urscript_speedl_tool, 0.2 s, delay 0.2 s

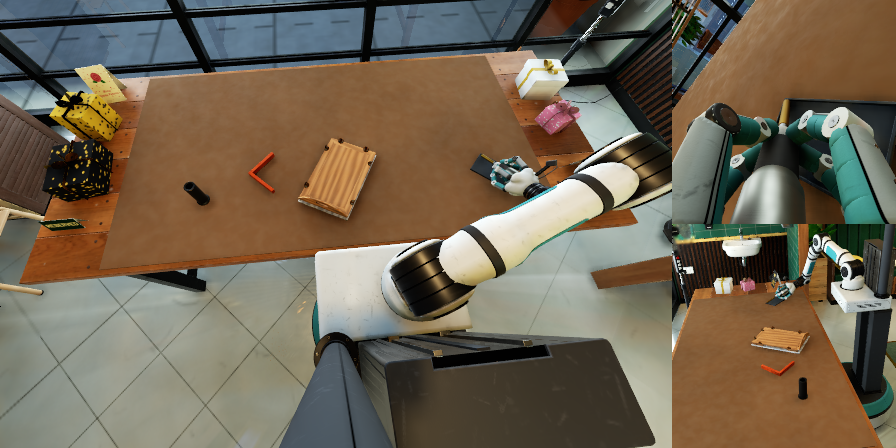R 621 781 552, -22 41 88, -8 89 -44, 20, tips 0 -21 143, 16 -6 141, 9 12 140, -11 13 142, -19 -7 142. Base. Camera 836, 0 92 38, 100 0 0

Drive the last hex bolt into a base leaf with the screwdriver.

speedl(in_tool([0.001, 0.000, -0.025, 0.00, 0.00, 0.00]), a=5)
rq_move(247)
set_thumb([0.000, 0.000, 0.000])
set_index([0.000, 0.000, 0.000])
set_middle([0.000, 0.000, 0.000])
set_ring([0.000, 0.000, 0.000])
set_little([0.000, 0.000, 0.000])
set_base([0.000, 0.000, 0.00])
